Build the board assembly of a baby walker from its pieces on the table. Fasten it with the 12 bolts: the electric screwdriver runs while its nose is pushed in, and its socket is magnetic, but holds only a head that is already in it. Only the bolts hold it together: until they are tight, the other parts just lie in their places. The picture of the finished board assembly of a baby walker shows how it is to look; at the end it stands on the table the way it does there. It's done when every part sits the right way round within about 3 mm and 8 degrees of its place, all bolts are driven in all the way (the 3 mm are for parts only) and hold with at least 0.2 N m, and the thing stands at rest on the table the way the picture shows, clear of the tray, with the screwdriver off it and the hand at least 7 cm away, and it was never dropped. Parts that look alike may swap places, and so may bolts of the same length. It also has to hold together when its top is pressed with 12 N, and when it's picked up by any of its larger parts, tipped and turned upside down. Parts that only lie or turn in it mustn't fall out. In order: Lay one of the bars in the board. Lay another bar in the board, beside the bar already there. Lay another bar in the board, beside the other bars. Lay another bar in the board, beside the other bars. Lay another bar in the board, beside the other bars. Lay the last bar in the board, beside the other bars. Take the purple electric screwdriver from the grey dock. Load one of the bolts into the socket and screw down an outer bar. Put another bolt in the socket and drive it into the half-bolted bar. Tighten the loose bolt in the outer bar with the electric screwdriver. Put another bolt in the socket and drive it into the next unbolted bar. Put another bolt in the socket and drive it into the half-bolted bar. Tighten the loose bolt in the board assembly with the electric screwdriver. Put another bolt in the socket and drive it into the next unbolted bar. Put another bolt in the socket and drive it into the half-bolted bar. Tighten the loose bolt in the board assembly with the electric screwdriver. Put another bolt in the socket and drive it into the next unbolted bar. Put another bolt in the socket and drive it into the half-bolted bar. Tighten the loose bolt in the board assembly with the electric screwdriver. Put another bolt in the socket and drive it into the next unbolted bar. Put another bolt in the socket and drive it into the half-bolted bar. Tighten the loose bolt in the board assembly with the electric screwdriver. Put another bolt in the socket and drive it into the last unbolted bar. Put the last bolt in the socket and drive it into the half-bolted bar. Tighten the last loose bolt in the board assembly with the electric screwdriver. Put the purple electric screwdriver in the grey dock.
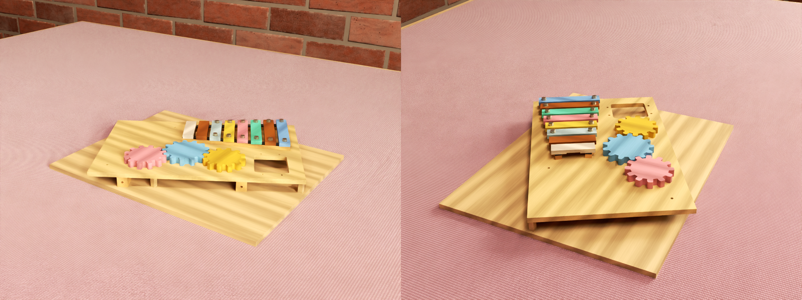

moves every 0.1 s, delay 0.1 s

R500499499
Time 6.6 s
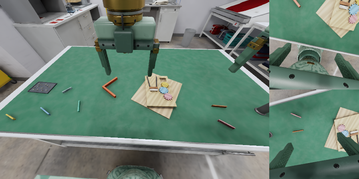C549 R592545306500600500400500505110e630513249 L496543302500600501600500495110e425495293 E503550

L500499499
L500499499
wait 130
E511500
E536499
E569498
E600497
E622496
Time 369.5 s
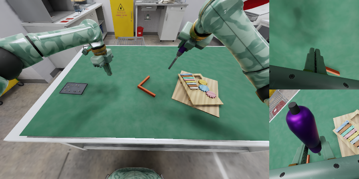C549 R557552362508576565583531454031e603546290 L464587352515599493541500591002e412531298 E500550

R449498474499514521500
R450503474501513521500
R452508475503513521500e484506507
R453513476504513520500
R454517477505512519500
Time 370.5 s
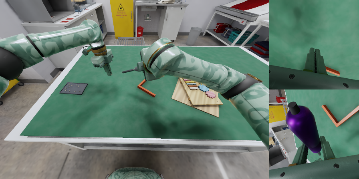C549 R509567339489564576518577439031e584556298 L464588353515599493541500591002e412532298 E500550

R475514503
R485507504
R495501501500500500500
hold
hold
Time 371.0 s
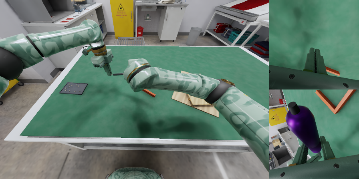C549 R498574340488560579509580441031e574561299 L464588353515599493541500591002e412532298 E500550

hold
hold
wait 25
R497500501
R493502503
R492502503
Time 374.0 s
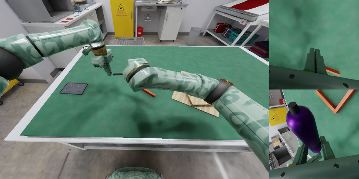C549 R497575341488560579510580440031e572562299 L464588353515599493541500591002e412532298 E500550

R494499502 L500498499
R497498501
R500500501
R501502500
R501503497
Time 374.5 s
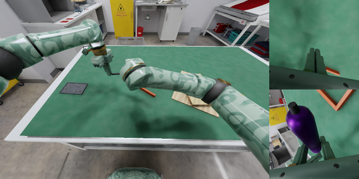C549 R495575342487560579509580441031e572562299 L464588353515599494541500591002e412531298 E500550

R500501497
R498498498
R498496500
R499497501
R500499501
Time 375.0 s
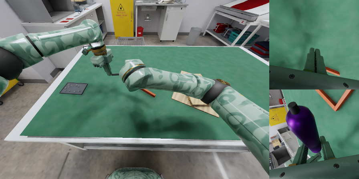C549 R495575341488560579510580440031e571562299 L464587353515599494541500591002e412531298 E500550

R501500500
R499501499
R498499497
hold
R498497499
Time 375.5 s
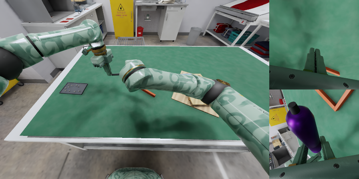C549 R495576341489560579509580441031e571562299 L464588353515599493541500591002e412531298 E500550

R499498500
hold
R500500500
hold
hold
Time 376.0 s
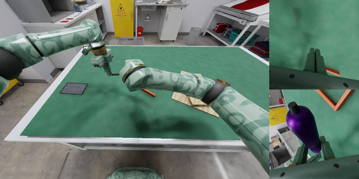C549 R495576341488560579509580441031e571562299 L464588353515599494541500591002e412531298 E500550

R499499499
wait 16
R499498499
R500496499
R500496500
R501498501
R501500501
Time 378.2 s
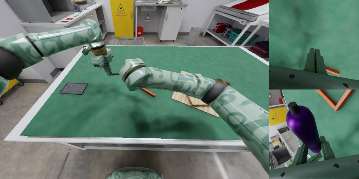C549 R495575341488560579510580440031e571562299 L464587353515599494541500591002e412531298 E500550

R500501499
R500501497
R500499497
R499498499
R500498502
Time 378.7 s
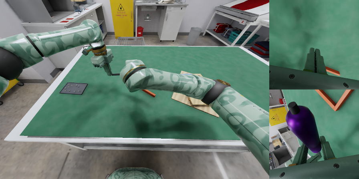C549 R495575341488560579509580441031e571562299 L464588352515599493541500591002e412531298 E500550

hold
R501500501
R500500500
R499500498
R498499498
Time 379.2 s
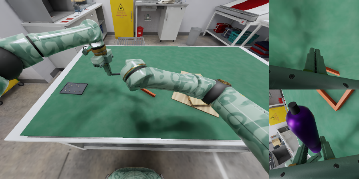C549 R495575341488560579509580441031e571562299 L464588353515599494541500591002e412531298 E500550

R498498499
hold
R500499500
R500500500
hold
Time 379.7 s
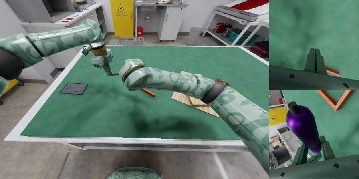C549 R495575341488560579509580441031e571562299 L464588353515599494541500591002e412531298 E500550

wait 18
R499500500
R497500501
R496500501
R497500501
R497500501
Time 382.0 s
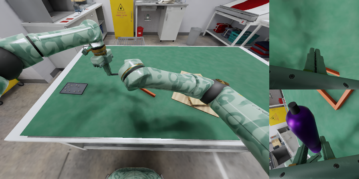C549 R494576342488560579510580440031e570562299 L463588353514599494541500591001e412531298 E500550

R498499501
hold
R500499500
R501499499
R502499498
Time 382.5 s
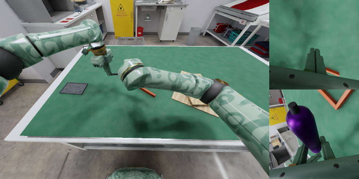C549 R494575342488560579510580440031e570562299 L464588353514599494541500591001e412531298 E500550

hold
hold
hold
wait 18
R501499499
R503498498
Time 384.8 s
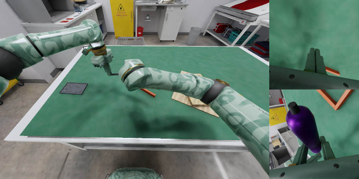C549 R494575341488560579509580441031e571562299 L464587353515599493541500591001e413531298 E500550

hold
hold
hold
hold
hold
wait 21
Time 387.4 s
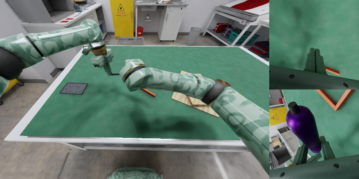C549 R495575341488560579509580441031e571562299 L464587352515599493541500591001e412531298 E500550

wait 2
R499498499
R499499500
R501500501
R502502501
R501502499
R500501498
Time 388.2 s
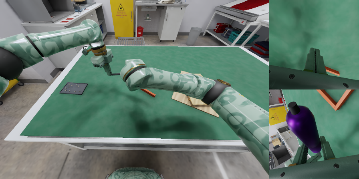C549 R495576342487560579509580441031e571563299 L464588353515599493541500591001e412532298 E500550

R499499498
R499498499
R499498501
R500499502
R501500501
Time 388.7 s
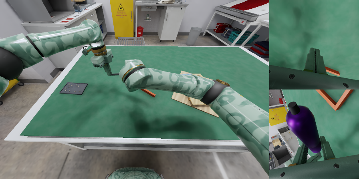C549 R495576341488560579509580441031e571562299 L464588353515599494541500591001e412532298 E500550

R501501500
R500501498
R499500498
R498499499
R499498500
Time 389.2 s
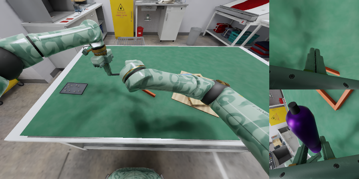C549 R495576341488560579509580441031e571563299 L464588353515599494541500591001e412532298 E500550

R500499500
R500500500
hold
hold
hold
hold
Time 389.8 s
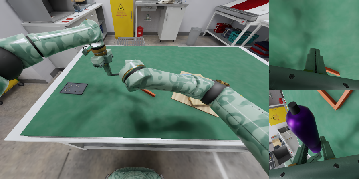C549 R494576341488560579509580441031e571563299 L464588353515599493541500591001e412531298 E500550

hold
hold
L501498499
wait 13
R501500499
R503499498
R504499498
hold
hold
hold
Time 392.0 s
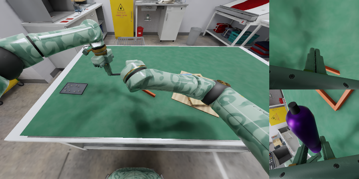C549 R495576341487560579509580441031e572563298 L465587352516599493541500591001e413531298 E500550

hold
hold
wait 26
R500499499
R499500499
R498500499 L499500500500500500514
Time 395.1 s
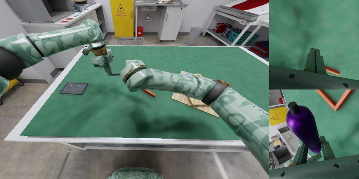C549 R495576341488560579509580441031e571563298 L464588352515599493541500591001e413532298 E500550

R499500499 L500499499500500500507
hold
R500498499 L500499499
L500500499500500500504
hold
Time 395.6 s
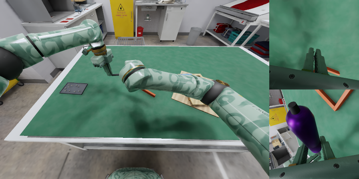C549 R495576341488560579510580440031e571563299 L464588353515599493541500591009e413532298 E500550

R506496497 L494499501
R516491493 L484499505
R526487495499498497500 L472501504501499501500
R534486503497496493500 L460505496502499503500
R540487510495493490500 L452508490502499504500
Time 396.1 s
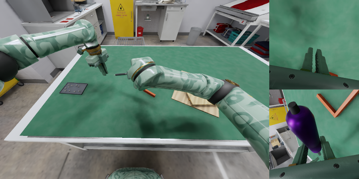C549 R503573340488562578514579440031e577561298 L455588354514599494541499591009e409532297 E500550

R544490513493491488500 L449510489502499505500
R548490515493491486500 L448512489502499505500
R548489517494491485500 L449515488501499505500
R548488518495491485500 L449517488501499505500
R549490517496491485500 L450519487502499505500
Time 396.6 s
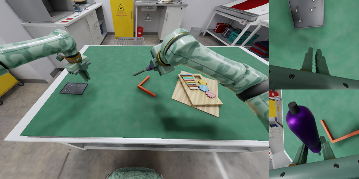C549 R528567348493574567543563436031e596553294 L427595348506600498539500592009e391535286 E500550

R550491516497490484500e522495488 L453521487502499505500
R549491516498490484500 L457519489501499504500
R548492518498490484500 L462517491501499504500
R547493519499490483500 L470513494
R547495519501490483500 L481509495501500502500
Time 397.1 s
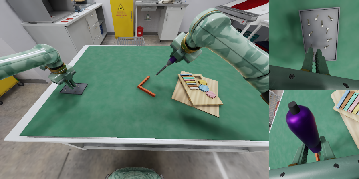C549 R555563358503578562571542444031e608549287 L403606342498600501537500593009e380539275 E500550

R547496520502490484500 L492503498
R548496519503490484500
R549496518504490484500
R550496517505490484500
R549495518506490484500
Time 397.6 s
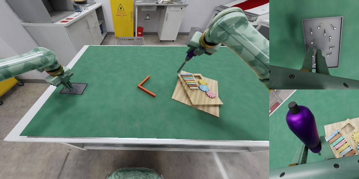C549 R585562370515572568591516463031e616549279 L400607342497600502537500593009e378541273 E500550

R545496517507491485500
R540502515506492487500
R528508510504494491500
R512515504502497495500
R501514501
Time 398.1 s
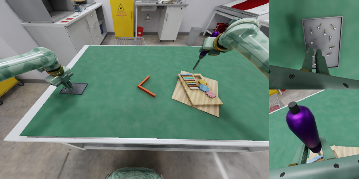C549 R602564378519563575597500475031e621551274 L400607342497600502537500593009e378541273 E500550

R498507500
hold
hold
hold
hold
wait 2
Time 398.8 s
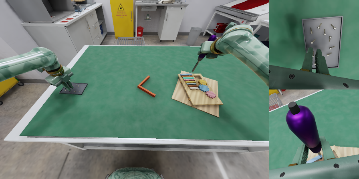C549 R602567378520563575597499475031e621553273 L400607342497600502537500593009e378541273 E500550

hold
hold
hold
hold
hold
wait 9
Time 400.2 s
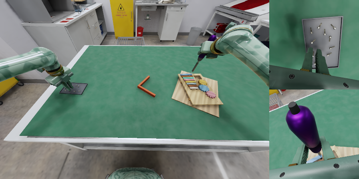C549 R602567378520563575597499475031e621553273 L400607342497600502537500593009e378541273 E500550

hold
hold
hold
hold
hold
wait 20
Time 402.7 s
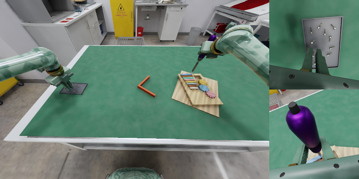C549 R602567378520563575597499475031e621553273 L400607342497600502537500593009e378541273 E500550

hold
hold
hold
hold
hold
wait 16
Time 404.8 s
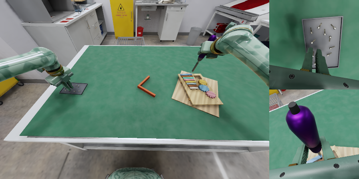C549 R602567378520563575597499475031e621553273 L400607342497600502537500593009e378541273 E500550

hold
hold
hold
hold
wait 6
R500499497 L502503498500499500500
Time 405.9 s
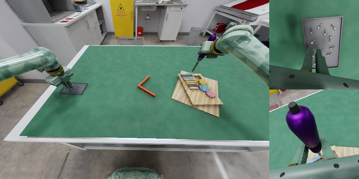C549 R602567378520563575597499475031e621553273 L400607342497600502537500593009e378541273 E500550

R500501495 L505509498500497500500
R500502495 L505512498
R500502497 L503511499
R499501499 L501507499
R499500499 L500503499
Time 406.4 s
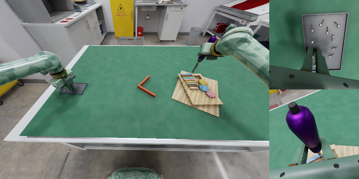C549 R602569377520563575597499475031e622553272 L401612341496600501535500594009e379542274 E500550

hold
hold
L500501500500499500497
hold
L500501499500500500497
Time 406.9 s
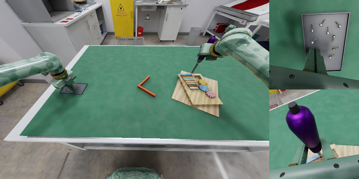C549 R602569377520563575597499475031e622553272 L401613341497600501534500594002e379543274 E500550

hold
hold
hold
hold
hold
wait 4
